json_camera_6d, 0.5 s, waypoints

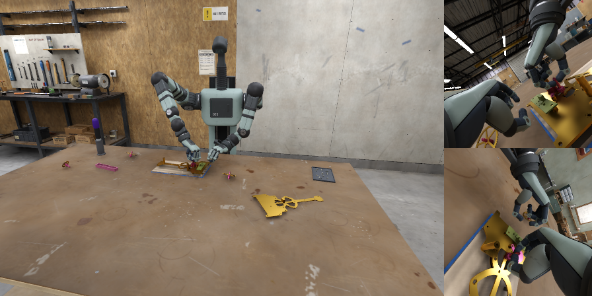R -146 71 1224, -8 97 21, 88 17 -45, 0, tips 15 30 90, 16 45 92, 6 37 56, -8 35 49. L -64 70 1203, -51 85 -14, 26 31 91, 8, tips 15 -25 91, 15 -54 92, 5 -36 62, -8 -34 55. Base. Camera 526, 0 -94 -34
{"right": {"position": [-0.146, 0.071, 1.224], "rotation": [0.473, -0.147, 0.869, 0.877, 0.168, -0.449], "gripper": 0.000, "thumb": [0.015, 0.030, 0.090], "index": [0.016, 0.045, 0.092], "middle": [0.006, 0.037, 0.056], "ring": [-0.008, 0.035, 0.049]}, "left": {"position": [-0.064, 0.070, 1.203], "rotation": [-0.820, -0.428, 0.379, 0.263, 0.306, 0.915], "gripper": 0.008, "thumb": [0.015, -0.025, 0.091], "index": [0.015, -0.054, 0.092], "middle": [0.005, -0.036, 0.062], "ring": [-0.008, -0.034, 0.055]}, "base": [0.000, 0.000, 0.000]}

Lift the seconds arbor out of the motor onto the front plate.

{"right": {"position": [-0.148, 0.068, 1.222], "rotation": [0.478, -0.196, 0.856, 0.878, 0.145, -0.457], "gripper": 0.000, "thumb": [0.015, 0.033, 0.089], "index": [0.017, 0.043, 0.090], "middle": [0.006, 0.037, 0.056], "ring": [-0.008, 0.035, 0.050]}, "left": {"position": [-0.064, 0.070, 1.203], "rotation": [-0.820, -0.428, 0.380, 0.265, 0.305, 0.915], "gripper": 0.008, "thumb": [0.014, -0.024, 0.091], "index": [0.015, -0.054, 0.092], "middle": [0.005, -0.036, 0.062], "ring": [-0.008, -0.034, 0.056]}, "base": [0.000, 0.000, 0.000]}
